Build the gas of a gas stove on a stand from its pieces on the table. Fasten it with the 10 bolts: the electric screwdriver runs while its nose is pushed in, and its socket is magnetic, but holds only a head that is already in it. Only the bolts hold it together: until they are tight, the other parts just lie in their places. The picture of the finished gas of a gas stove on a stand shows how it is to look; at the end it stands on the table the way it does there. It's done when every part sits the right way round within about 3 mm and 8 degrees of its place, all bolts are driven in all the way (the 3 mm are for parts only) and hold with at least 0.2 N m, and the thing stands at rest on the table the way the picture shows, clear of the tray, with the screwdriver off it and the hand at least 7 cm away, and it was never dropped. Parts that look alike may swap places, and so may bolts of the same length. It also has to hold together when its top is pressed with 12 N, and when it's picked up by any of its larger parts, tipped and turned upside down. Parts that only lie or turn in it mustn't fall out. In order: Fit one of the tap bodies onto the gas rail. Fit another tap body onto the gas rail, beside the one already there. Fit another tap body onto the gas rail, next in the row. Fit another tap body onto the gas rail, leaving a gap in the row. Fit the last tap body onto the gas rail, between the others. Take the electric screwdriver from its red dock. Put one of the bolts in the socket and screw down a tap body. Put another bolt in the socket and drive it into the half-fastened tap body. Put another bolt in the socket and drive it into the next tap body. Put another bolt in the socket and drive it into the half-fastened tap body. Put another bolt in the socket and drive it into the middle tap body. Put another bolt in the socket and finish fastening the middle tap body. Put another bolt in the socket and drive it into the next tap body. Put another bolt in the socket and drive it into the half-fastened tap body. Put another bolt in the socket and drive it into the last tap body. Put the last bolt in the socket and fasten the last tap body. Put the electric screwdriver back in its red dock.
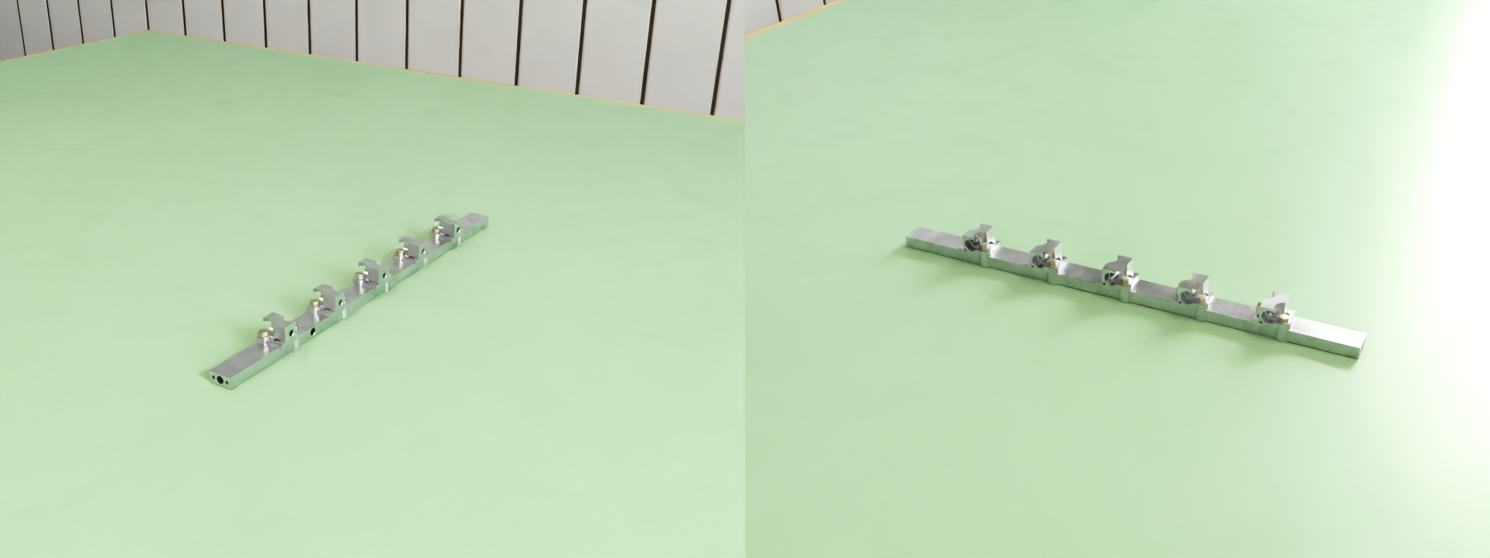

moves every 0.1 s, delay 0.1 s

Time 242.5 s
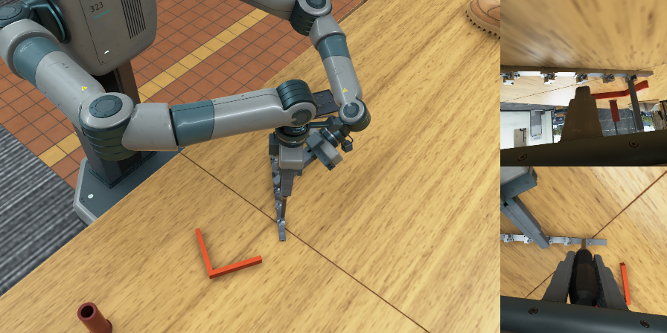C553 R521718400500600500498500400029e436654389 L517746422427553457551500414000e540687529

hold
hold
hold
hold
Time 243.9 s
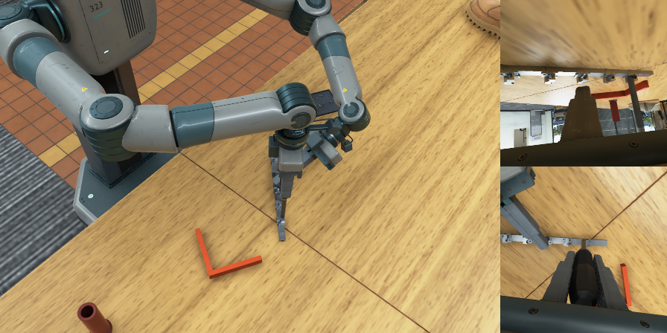C553 R521720400500600500498500400029e436655389 L517746423427553457551500414000e540687529

hold
hold
hold
hold
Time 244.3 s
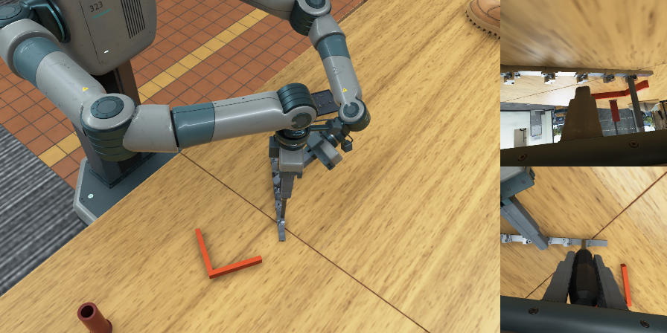C553 R521720400500600500498500400029e437655390 L517746423427553457551500414000e540687529

R499505501 L499501500
L499503500
L499504500
R499505500 L499504500
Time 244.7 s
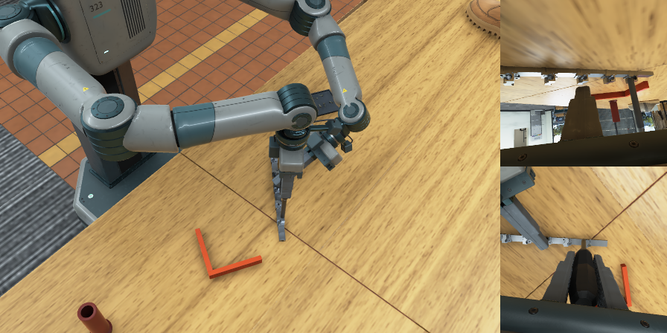C553 R521721400500600500498500400029e437656390 L517747423427553457551500414000e540687529

L499504500
R499505500500500499500 L499504500
L499504500
L499504500
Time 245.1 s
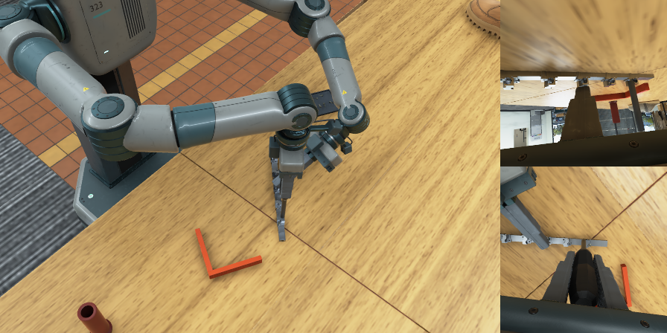C553 R521721400500600499498499400029e437656390 L517748422427553457551500414000e540688529

L499505500
R499505500 L499506500
L499507500
hold
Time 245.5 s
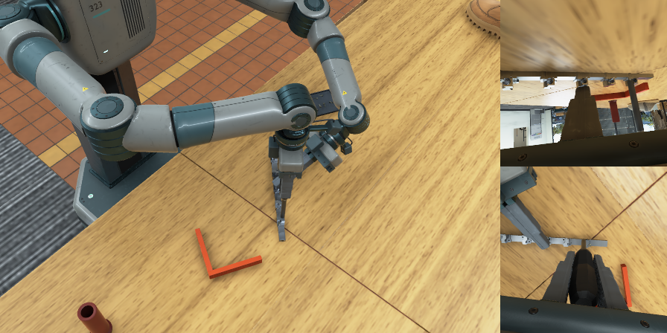C553 R521721400500600499498499400029e437656389 L517748422426552457551500414000e539689528

hold
hold
hold
R499505501
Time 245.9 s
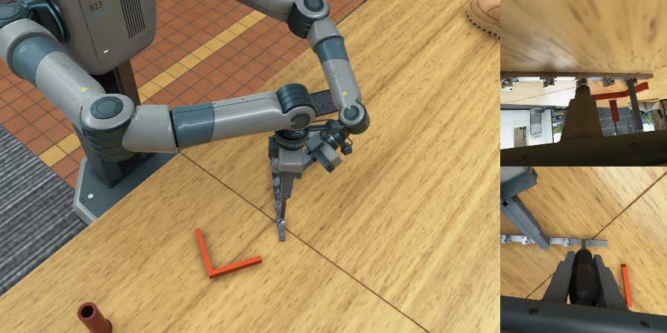C553 R521721400500600499498499400029e436656389 L517748422426552457551500414000e539689528

hold
R499505501
hold
hold
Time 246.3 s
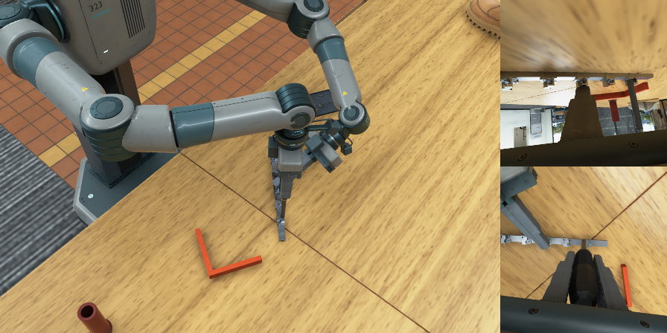C553 R521721400500600499498499400029e436656389 L517748422426552457551500414000e539689528

R500505500
hold
hold
hold
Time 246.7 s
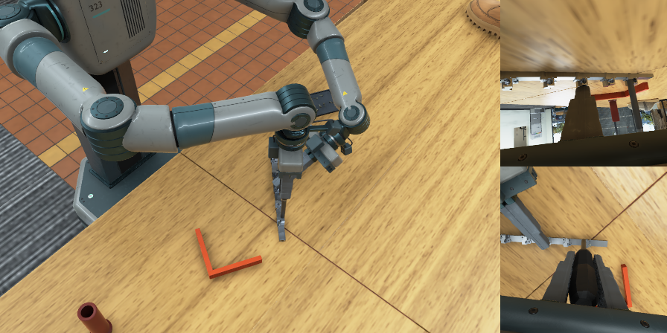C553 R521721400500600499498499400029e437656389 L517748422426552457551500414000e539689528

R499504500
hold
hold
hold
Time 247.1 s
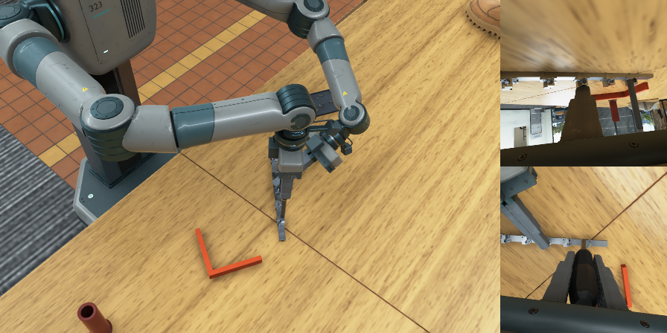C553 R521721400500600499498499400029e437656389 L517748422426552457551500414000e539689528

hold
hold
hold
hold
hold
L499507501
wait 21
R499503500
R499500501
R499498500
R499496500
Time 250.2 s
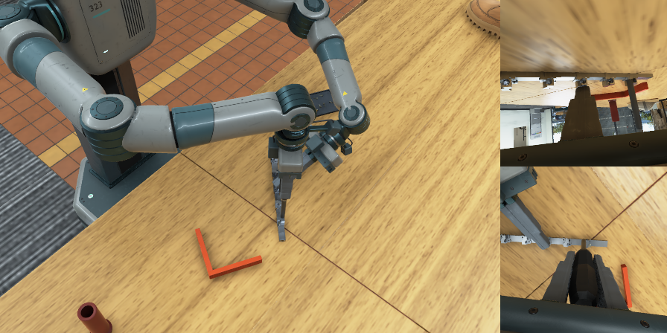C553 R521721400500600499498499400029e436656389 L517748422426552456551500414000e539689528

R499495500
R499493501
R499491501
R499489501
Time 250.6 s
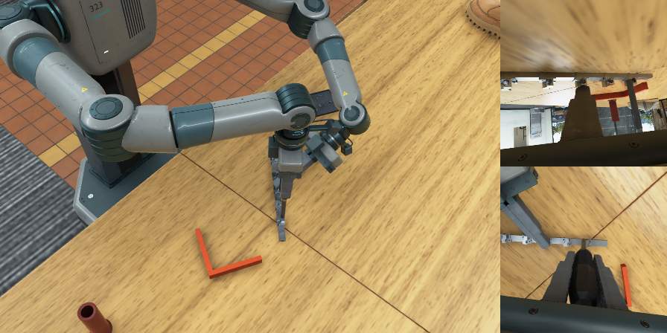C553 R521721400500600500498500400029e436656389 L517748422426551456551500414000e539689528

R499487501 L498506502
R499485501 L498503502
R499479503 L498498503
R497471508 L499490504
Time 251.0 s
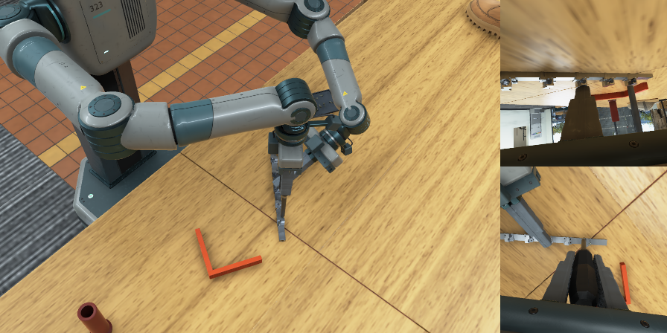C553 R521717400500600499498499400029e436654389 L517748422426552456551500414000e539689528

R494463514 L501482508501502498500
R491455522 L504475516500503496500
R489450526 L508477528500506493514e509475515
R489451528 L512483542500509490507
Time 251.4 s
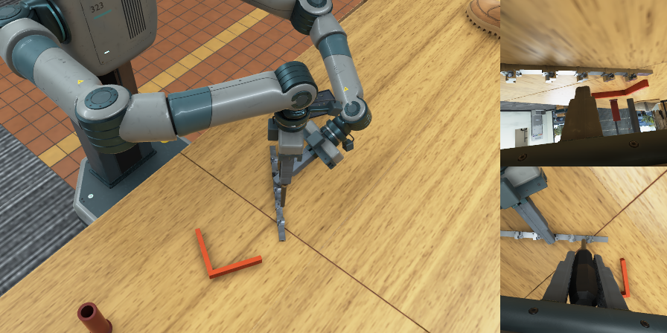C553 R520708403501600499498499400029e436648390 L518744424427553458550500413000e541686531

R491458525 L517490555501512488500
R493470520 L521497565501515486500
R495480513 L524501571501516485504
L526502574501518485500
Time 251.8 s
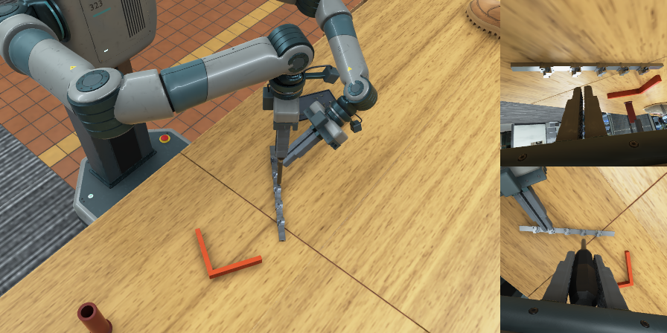C553 R517695411501600499498499400029e435640391 L522740438429562466540495409004e544678540

L526503576502518485503
L526503576502519485500
L526502577503519485500
L526501577503520486500
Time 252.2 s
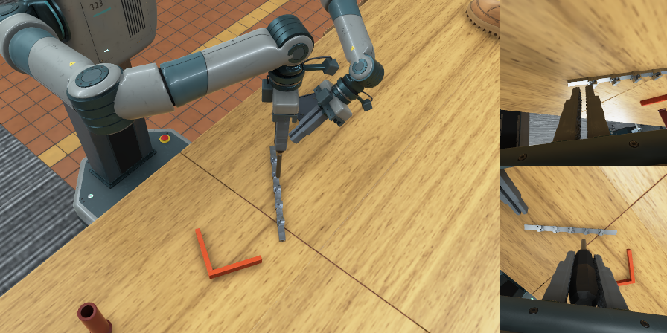C553 R517692413500600499498499400029e435639391 L530741461435573479522491403008e547671554

L526499577504520487500
L525498576504521487500e500482535
L524498574504521488500
L524500572504520488500
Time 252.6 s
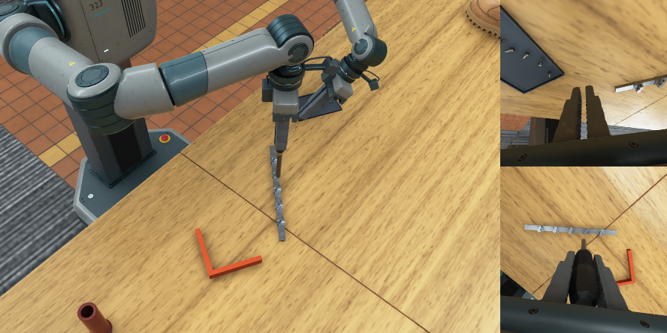C553 R517692413500600499498499400029e435639391 L538742484444582493500492400008e547666566

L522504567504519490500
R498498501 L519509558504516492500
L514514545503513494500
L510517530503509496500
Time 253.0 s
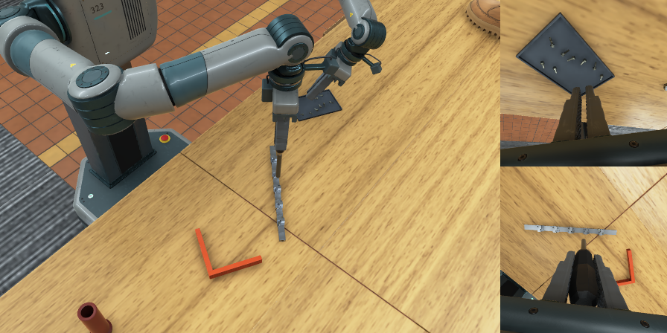C553 R517692413500600499498499400029e435640392 L545743505453588507480497402008e546663577

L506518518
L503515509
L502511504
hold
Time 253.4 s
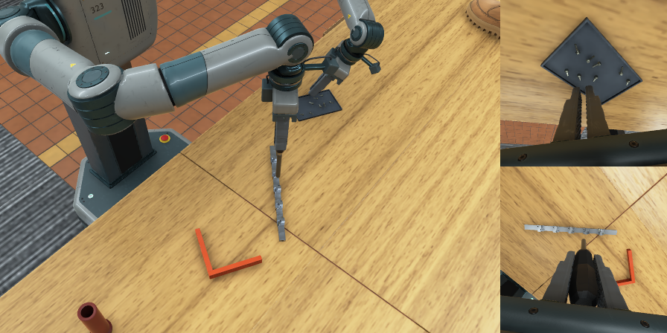C553 R517692413500600499498499400029e435640392 L548748513457589512473500404008e546664580

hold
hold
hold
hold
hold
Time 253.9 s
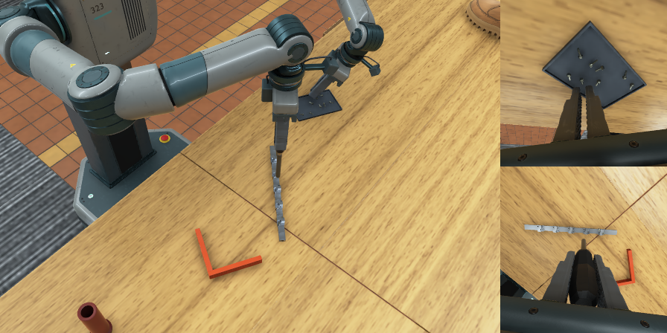C553 R517692413500600499498499400029e435640392 L549750513457589513472500404008e546665580

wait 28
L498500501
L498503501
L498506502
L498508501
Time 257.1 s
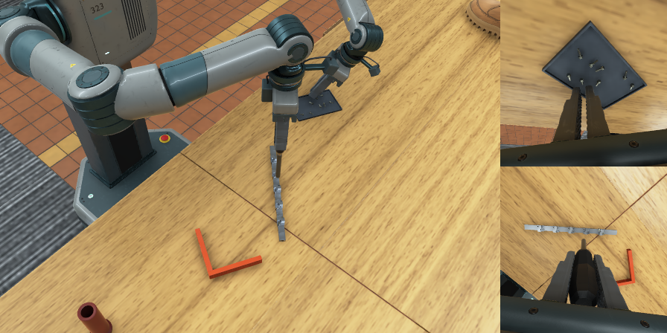C553 R517692413500600499498499400029e435640392 L549751513457589513472500404008e546665580

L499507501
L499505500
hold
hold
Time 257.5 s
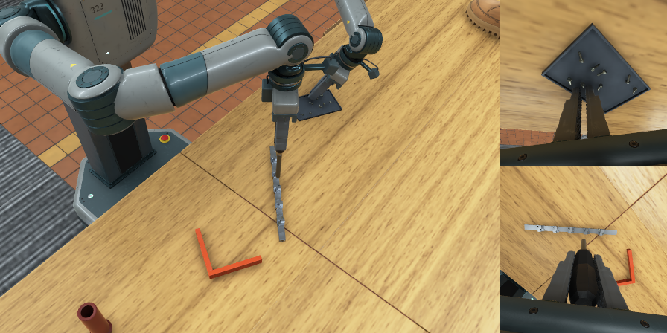C553 R517692413500600499498499400029e435640392 L549753513457589513472500404008e546666580

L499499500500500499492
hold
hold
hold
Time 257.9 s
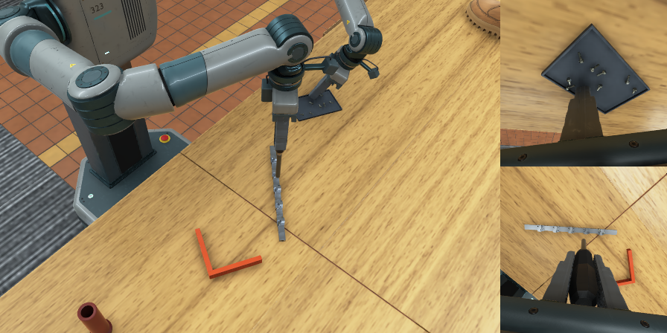C553 R517692413500600499498499400029e435640392 L549753513458590513472500404000e546666580

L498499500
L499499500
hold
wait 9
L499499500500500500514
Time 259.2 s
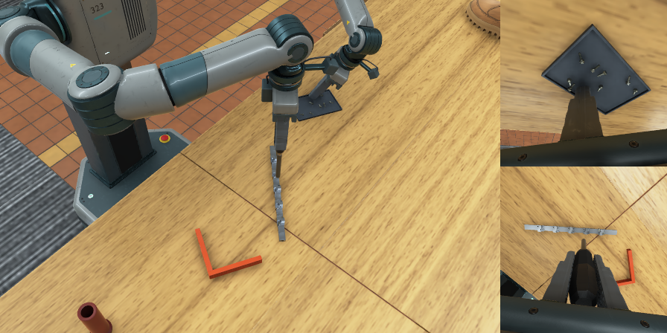C553 R517692413500600499498499400029e435640392 L549753513458590513472501404000e546667580

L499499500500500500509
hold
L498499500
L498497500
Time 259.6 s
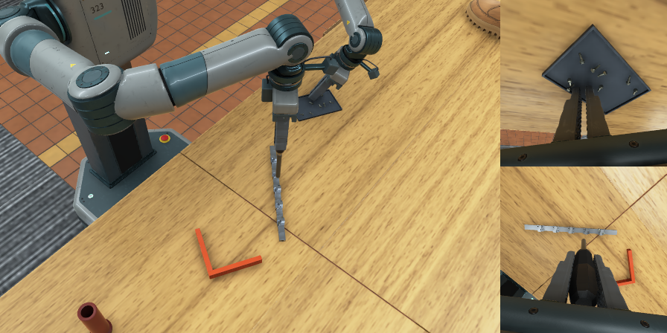C553 R517692413500600499498499400029e435640392 L549753513457590513472500404008e546667580

L498495500
L498492500
L497489501
L495489501
L494490502
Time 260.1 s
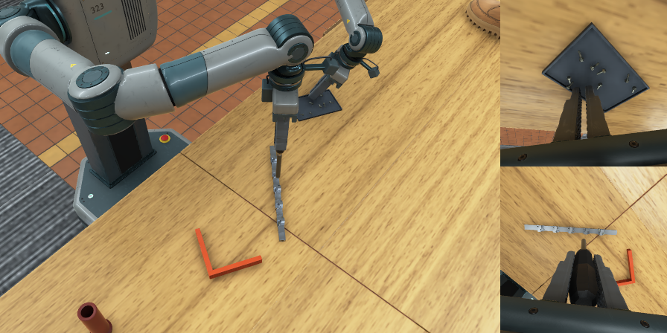C553 R517693413500600499498499400029e435640392 L549752513458590513472500404008e546666580

L494493502
hold
L497497501
hold
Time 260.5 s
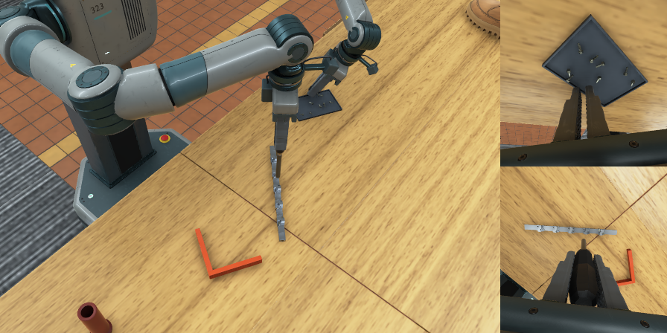C553 R517692413500600499498499400029e435640392 L547750514458590513472500404008e545665582

hold
hold
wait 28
L498499500499501499500
L498499499498503497500
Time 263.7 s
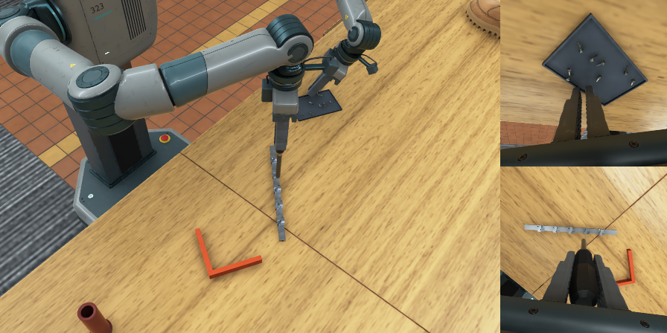C553 R517692413500600499498499400029e435640392 L547749514457590513472500404008e545665582

L498500497496506494500
L498501495493510490500
L497502494490515486500
L496502492488520481500
